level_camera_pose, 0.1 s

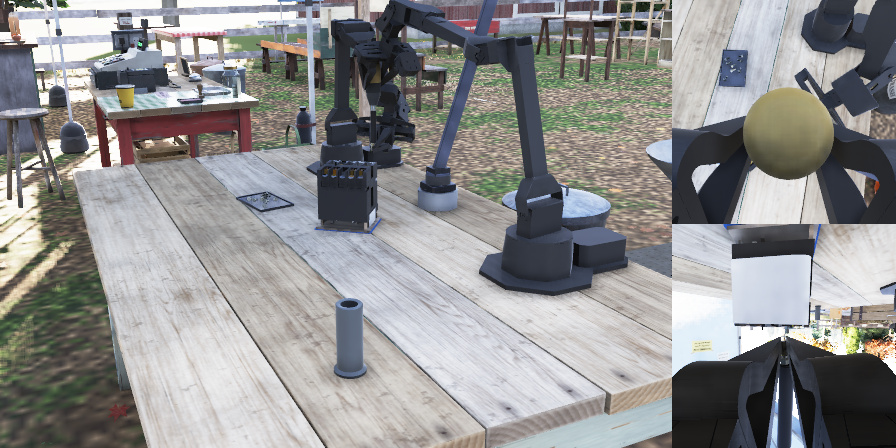R 84 365 1695, -39 28 -88, 92 8 -38, 4. L 82 214 1694, -28 86 43, 85 1 52, 35. Camera 525, -1 31 95, 100 2 0
R521591674461528412592508462004 L521554673472586543585501552035

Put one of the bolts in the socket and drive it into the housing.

R521591674461528412592508462000 L521554673473586543585501552025
